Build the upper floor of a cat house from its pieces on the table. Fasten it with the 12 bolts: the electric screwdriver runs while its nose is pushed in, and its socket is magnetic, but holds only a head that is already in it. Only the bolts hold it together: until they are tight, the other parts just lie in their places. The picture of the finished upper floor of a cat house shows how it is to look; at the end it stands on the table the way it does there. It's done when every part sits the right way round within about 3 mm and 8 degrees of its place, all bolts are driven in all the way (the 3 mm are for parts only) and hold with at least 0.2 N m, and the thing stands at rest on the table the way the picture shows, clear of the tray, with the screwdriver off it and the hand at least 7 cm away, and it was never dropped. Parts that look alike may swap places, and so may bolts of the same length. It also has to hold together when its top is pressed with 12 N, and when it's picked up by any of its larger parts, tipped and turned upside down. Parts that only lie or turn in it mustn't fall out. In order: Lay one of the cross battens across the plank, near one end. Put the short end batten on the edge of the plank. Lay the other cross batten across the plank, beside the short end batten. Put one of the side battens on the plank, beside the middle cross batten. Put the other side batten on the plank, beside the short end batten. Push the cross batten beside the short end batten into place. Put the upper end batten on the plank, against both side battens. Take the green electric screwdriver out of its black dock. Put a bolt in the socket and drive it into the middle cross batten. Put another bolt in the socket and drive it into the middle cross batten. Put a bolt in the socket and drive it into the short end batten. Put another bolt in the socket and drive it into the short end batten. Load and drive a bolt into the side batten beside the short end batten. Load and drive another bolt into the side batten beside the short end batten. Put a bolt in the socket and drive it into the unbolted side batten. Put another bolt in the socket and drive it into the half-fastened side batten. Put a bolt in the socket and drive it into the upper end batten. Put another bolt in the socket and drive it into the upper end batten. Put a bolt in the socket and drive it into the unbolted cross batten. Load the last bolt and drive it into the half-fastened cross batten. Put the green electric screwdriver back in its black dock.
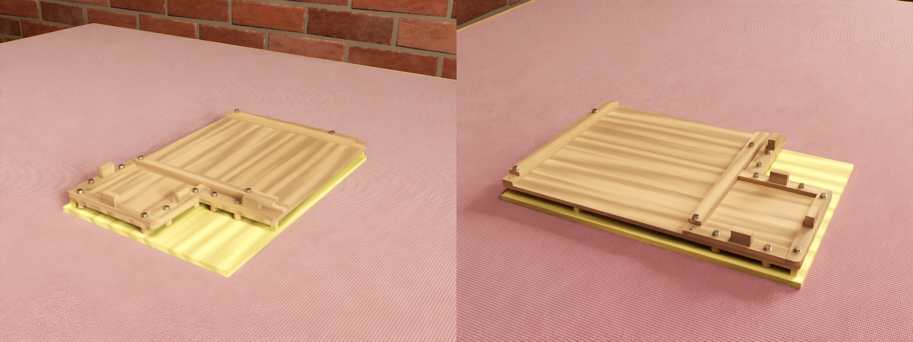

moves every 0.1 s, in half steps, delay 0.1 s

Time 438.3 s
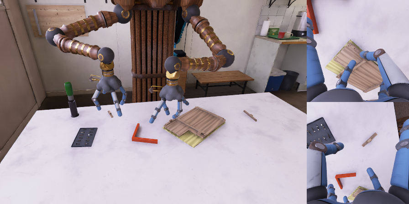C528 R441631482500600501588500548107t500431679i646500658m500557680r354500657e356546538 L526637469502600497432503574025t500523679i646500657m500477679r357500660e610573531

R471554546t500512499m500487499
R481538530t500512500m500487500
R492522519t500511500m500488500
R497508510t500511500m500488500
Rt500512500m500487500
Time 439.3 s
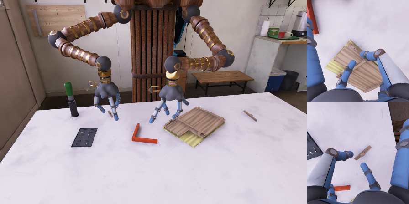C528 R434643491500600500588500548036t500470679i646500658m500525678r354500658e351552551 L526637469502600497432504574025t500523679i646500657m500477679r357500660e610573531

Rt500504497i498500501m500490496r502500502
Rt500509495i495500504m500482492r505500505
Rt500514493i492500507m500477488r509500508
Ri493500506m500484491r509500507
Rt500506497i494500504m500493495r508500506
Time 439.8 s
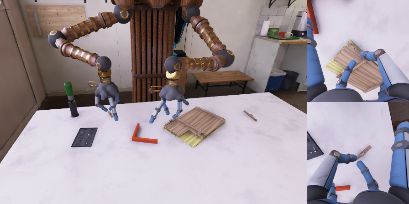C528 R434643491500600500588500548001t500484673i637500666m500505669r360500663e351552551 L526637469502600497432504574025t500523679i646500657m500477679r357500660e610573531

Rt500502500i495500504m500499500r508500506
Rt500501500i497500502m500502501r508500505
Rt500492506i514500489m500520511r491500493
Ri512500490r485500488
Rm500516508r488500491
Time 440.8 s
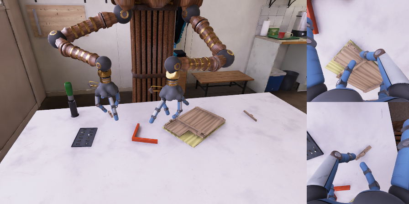C528 R434643491500600500588500548025t500478678i646500658m500523679r355500658e351552551 L526637469502600497432504574025t500523679i646500657m500477679r357500660e610573531

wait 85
R500500504
R501504510
R500510516
R500514520
R500518520
R500522516
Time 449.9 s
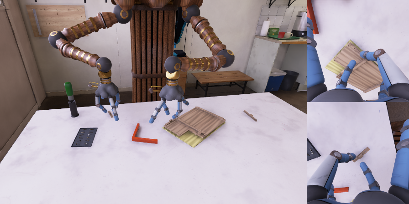C528 R434645494500600500588500548026t500477678i646500658m500523679r354500657e351554553 L526637469502600497432504574025t500523679i646500657m500477679r357500660e610573531

R499522512
R501514506
R500508504
R500506502
hold
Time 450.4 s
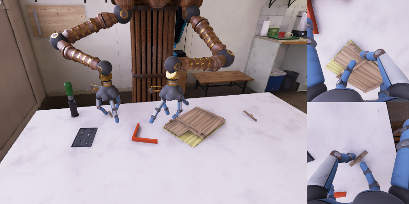C528 R434650496500600500588500548026t500477678i646500658m500523679r355500657e351556555 L526637469502600497432504574025t500523679i646500657m500477679r357500660e610573531

R502500502
Rt500501500m500499500
Rt500504500m500495500
hold
Rt500504501m500495500
Rt500504501m500495500
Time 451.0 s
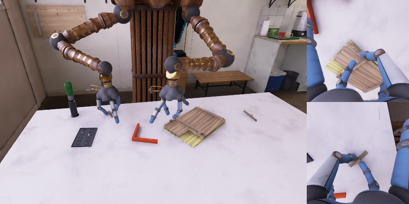C528 R434651496500600500588500548019t500480678i646500658m500519679r355500657e351556555 L526637469502600497432504574025t500523679i646500657m500477679r357500660e610573531

Rt500505500m500495500
Rt500506500m500494500
Rt500506500m500494500
Rt500505500m500494500
Rt500502498m500496498
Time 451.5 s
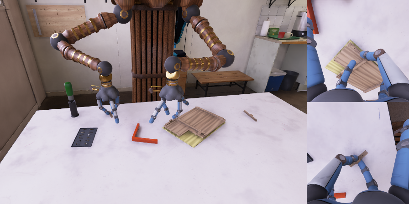C528 R434651496500600500588500548006t500487680i646500658m500513680r355500657e351556555 L526637469502600497432504574025t500523679i646500657m500477679r357500660e610573531

Rt500505496i498500502m500492495r501500502
Rt500508494i494500505m500488491r504500504
Rt500509495i491500507m500488492r508500506
Ri492500506r508500506
Ri492500506r508500506
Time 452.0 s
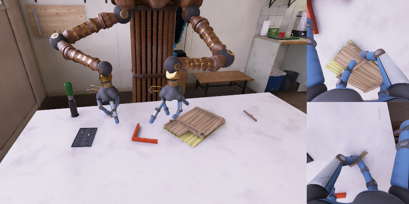C528 R434651496500600500588500548003t500488679i640500663m500511679r358500661e351556555 L526637469502600497432504574025t500523679i646500657m500477679r357500660e610573531

Ri492500506r508500506
Ri492500505r508500505
Ri492500505r508500505
Ri492500505r508500505
Ri491500505r508500505
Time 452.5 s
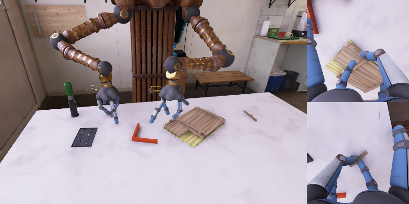C528 R434651496500600500588500548003t500489679i629500670m500511679r370500669e351556555 L526637469502600497432504574025t500523679i646500657m500477679r357500660e610573531

Ri494500503r509500505
Rr508500504
Ri497500501r506500503
Ri497500501
Ri496500501
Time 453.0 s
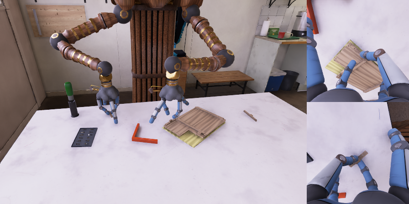C528 R434651496500600500588500548003t500489679i619500676m500511679r383500676e351556555 L526637469502600497432504574025t500523679i646500657m500477679r357500660e610573531

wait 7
Rm500489494
hold
hold
hold
Rm500488493
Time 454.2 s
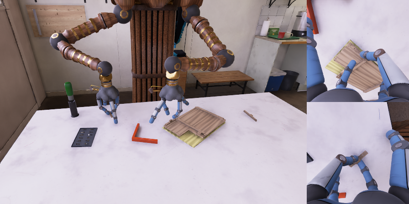C528 R434651496500600500588500548003t500489679i615500677m500511679r384500677e351556555 L526637469502600497432504574025t500523679i646500657m500477679r357500660e610573531

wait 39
R500494502 L509498505498498500500
R500488504 L521498508498496500500
R506480503 L540498514500490500500
R514472498 L563498519500482500500
R531462490500502500500 L583500525500478502500e555520544
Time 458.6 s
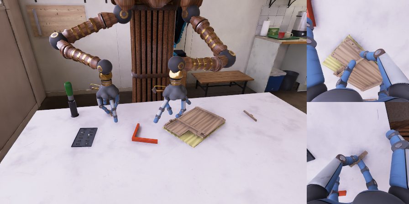C528 R434648496500600500588500548003t500489679i615500677m500511679r384500677e351555554 L532636471503600497428504569025t500523679i646500657m500477679r357500660e613575534

R552456482 L596502530502476502500
R568458474500506500500e536500428 L602502531502472500500e561518560
R579468469500512500500 L604498533502472500500
R585480466500520500500 L606498532502472500500e558512566
R591488464500532500500 L606500530502472500500e565490561
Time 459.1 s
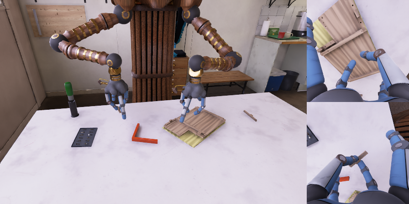C528 R451638489500600500591500541003t500489679i615500677m500511679r384500677e358556540 L560637479502600498413503549025t500523679i646500657m500477679r357500660e631581551

R593494464500538500500 L604500531502472500500e569474557
R593500465500538500500 L604500531502474500500
R591500468500540500500 L602500529502474500500e543500564
R593498465498542500500 L595498526500474500500
R595498463498542498500 L593498526500474500500e531500559
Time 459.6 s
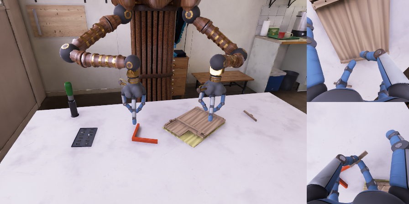C528 R474637479500600502600500508003t500489679i615500677m500511679r384500677e379566521 L586637486501600499404502527025t500523679i646500657m500477679r357500660e647579570

R597500465498544498500 L600500529502474500500
R595498465498542500500 L602500531502472500500e527500561
R589496466498540500500e588512456 L600502531500472500500
R589496468498540498500 L600502527500472500500
R591498468498542498500 L599500525502474500500e515496547
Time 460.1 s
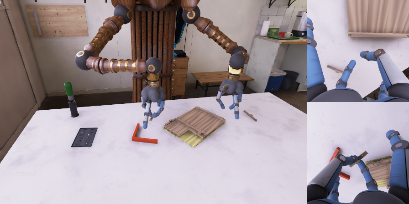C528 R503637468500600502593500463003t500489679i615500677m500511679r384500677e404572507 L617638495501600499400501498025t500523679i646500657m500477679r357500660e656580589

R591498464498542498500 L597504525502476500500
R586496460498538498500e591496470 L595510526500480500500e513494541
R584500460498534498500 L587516524500486500500
R584504458498528498500 L581518523
R578510461498518498500 L564516519500498498500e508492521
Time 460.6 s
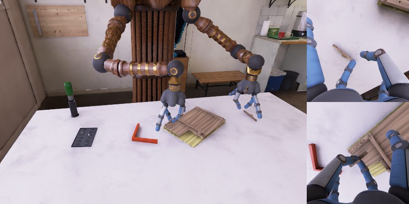C528 R529637457500600502573501432003t500489679i615500677m500511679r384500677e430573498 L643641501500600500402500479025t500523679i646500657m500477679r357500660e659579603

R569516470498508498500 L542508513
R552516478e557488490 L519502506
R532512484496500498500 L506500503
R515506488
R504500496
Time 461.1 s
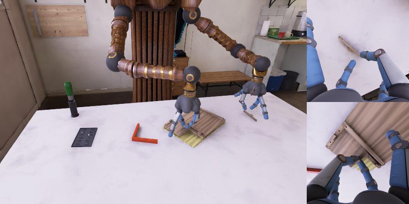C528 R544642450500600502569501427003t500489679i615500677m500511679r384500677e450570495 L652643503500600500402500479026t500523679i646500657m500477679r357500660e661579607

hold
hold
R498498502500500498500
hold
hold
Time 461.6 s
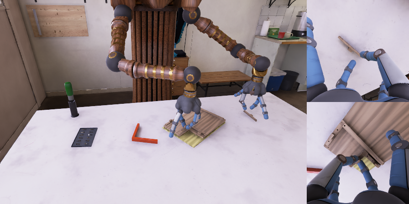C528 R545642450501600501569500427003t500489679i615500677m500511679r384500677e450570495 L652643504500600500402500479026t500523679i646500657m500477679r357500660e661578608

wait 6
Rm499488493
hold
hold
Rm500488493
hold
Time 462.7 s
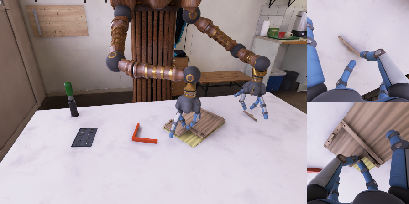C528 R545642450501600501569500427003t500489679i615500677m500511679r384500677e450570495 L652643503500600500402500479026t500523679i646500657m500477679r357500660e661578607

hold
hold
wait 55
Rm501488493
hold
Rm500488493
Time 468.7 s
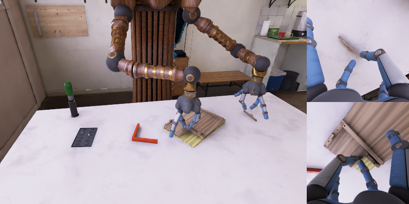C528 R545642450501600501569500427003t500489679i615500677m500511679r384500677e450570495 L652643503500600500402500479026t500523679i646500657m500477679r357500660e661578607

hold
hold
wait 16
R498504502498500500500
R498512502496502500500
R500514502496502500500
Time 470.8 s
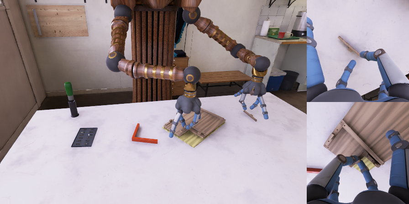C528 R545642450501600501569500427003t500489679i615500677m500511679r384500677e450570495 L652643503500600500402500479026t500523679i646500657m500477679r357500660e661578607

R500512500496500500500
R500508502
R500506502
R498504502m500490494
hold
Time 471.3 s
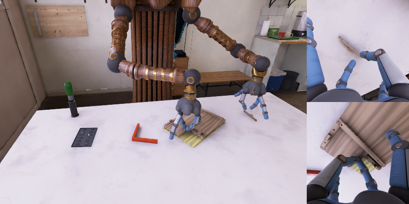C528 R545645450501600498568498427000t500491677i615500677m500508677r384500677e451572496 L652643503500600500402500479026t500523679i646500657m500477679r357500660e661578607

R498506502
R498508502
R498508504
R499510506 L498498500
R497510506
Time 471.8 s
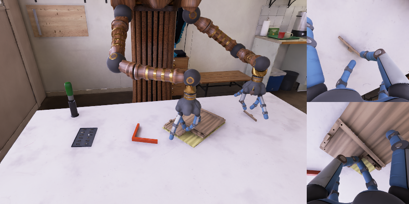C528 R545646450501600498568498427000t500491677i615500677m500507676r384500677e450572496 L652643504500600500402500479026t500523679i646500657m500477679r357500660e661578607

hold
R496512504
hold
R496512504
hold
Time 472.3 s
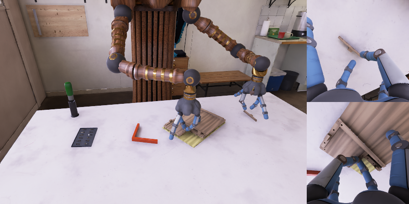C528 R545646450501600498568498427000t500491677i615500677m500508676r384500677e450572496 L652643504500600500402500479026t500523679i646500657m500477679r357500660e661578607

hold
hold
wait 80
R496510502502496500500
R496508502
R496508502500498502500
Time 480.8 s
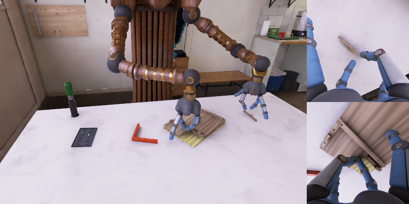C528 R545646450501600498569498428000t500491677i615500677m500508676r384500677e450572496 L652643503500600500402500479026t500523679i646500657m500477679r357500660e661578607

R496510504m501492496
hold
R494510505
R494510503
Rm499492495
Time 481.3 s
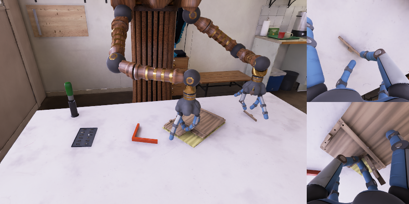C528 R545646450501600498570498428000t500492677i615500677m501507677r384500677e450572496 L652643503500600500402500479026t500523679i646500657m500477679r357500660e661578607

R496508502
hold
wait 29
Rm499492496
hold
hold
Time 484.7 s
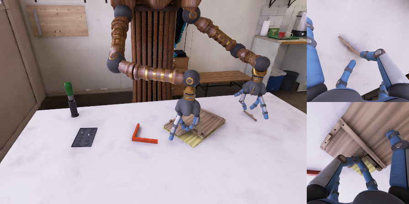C528 R545647450501600498570498428000t500492677i615500677m501507676r384500677e450572496 L652643503500600500402500479026t500523679i646500657m500477679r357500660e661578607

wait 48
Rm499492495
hold
hold
hold
R498506502
R498504502
R498500502
R500496502
R500494502
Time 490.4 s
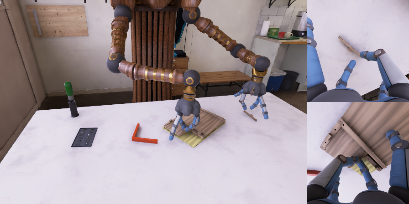C528 R545647450500600498570498428000t500492677i615500677m501507677r384500677e450572496 L652643503500600500402500479026t500523679i646500657m500477679r357500660e661578607

R498492502
Rm500492495
R498494502
hold
hold
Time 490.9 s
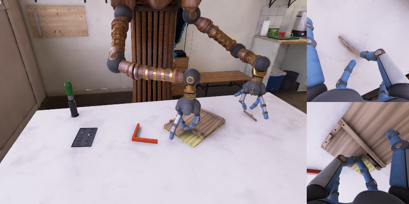C528 R545645450500600498570499428000t500492677i615500677m501507677r384500677e450572496 L652643503500600500402500479026t500523679i646500657m500477679r357500660e661578607

hold
hold
hold
hold
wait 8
Rm501492495
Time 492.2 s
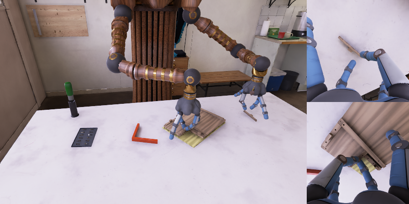C528 R545645450500600498570499428000t500492677i615500677m501507677r384500677e450572496 L652643503500600500402500479026t500523679i646500657m500477679r357500660e661578607

hold
hold
hold
hold
hold
hold
hold
hold
hold
hold
hold
hold
hold
hold
hold
hold
hold
hold
Rm501493496
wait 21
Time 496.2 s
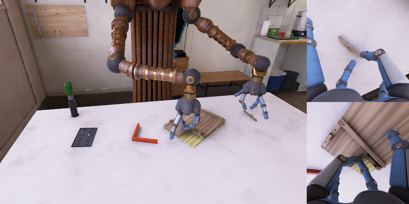C528 R545645450500600498570499428000t500492677i615500677m501507677r384500677e450572496 L652643503500600500402500479026t500523679i646500657m500477679r357500660e661578607

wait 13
Rm500493496
hold
hold
hold
hold
hold
hold
hold
hold
hold
hold
R498500502500502498500e500496500
R498502502498506496500
R498502502495506494500
R498504502498506496500
R496502502498504498500
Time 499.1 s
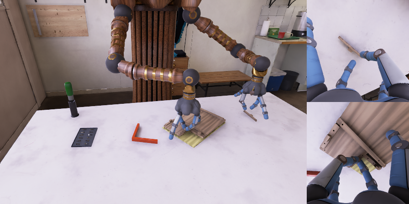C528 R545646450503600497568496426000t500492677i615500677m501507677r384500677e448573497 L652643503500600500402500479026t500523679i646500657m500477679r357500660e660578607

R498502502
R498504500
R498506500
R500508500
R500508502
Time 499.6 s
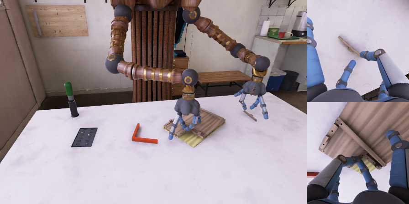C528 R545646450503600496566494425000t500492677i615500677m501507677r384500677e448573497 L652643504500600500402500479026t500523679i646500657m500477679r357500660e660578607

R498508504
R497506506m499492495
R494506505
hold
R496506502
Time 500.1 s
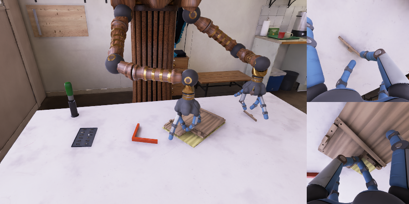C528 R545647450503600495566494425000t500492677i615500677m501507677r384500677e448574497 L652643503500600500402500479026t500523679i646500657m500477679r357500660e660578607

R498506502
hold
R498508502
hold
hold
hold
hold
hold
hold
hold
hold
hold
hold
hold
hold
hold
hold
hold
Rm500492496
hold
hold
Rm500492495
R498508502
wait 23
Rm501492496
hold
hold
Rm501492495
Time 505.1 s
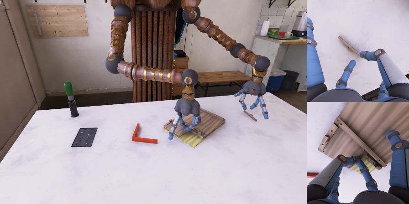C528 R545647450503600495566494425000t500492677i615500677m501507677r384500677e448574497 L652643503500600500402500479026t500523679i646500657m500477679r357500660e660578607

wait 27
Rt499504497
Rt499504497
Rt499504498
Rt499505498
Rt499505498
R498504502t499505498
R498502502t499504498
R498500502t499504497
R496498502t499504497
R496494502t499504497
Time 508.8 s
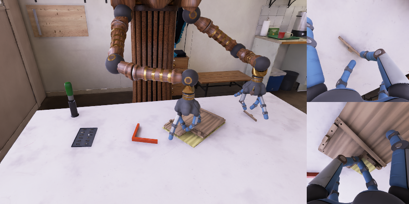C528 R545647450503600496566495425000t500492677i615500677m501507677r384500677e448574497 L652643503500600500402500479026t500523679i646500657m500477679r357500660e660578607

R498492502t499504498
R498492502t499504498
Rt499504498
Rt499505497
R498498500t499505497
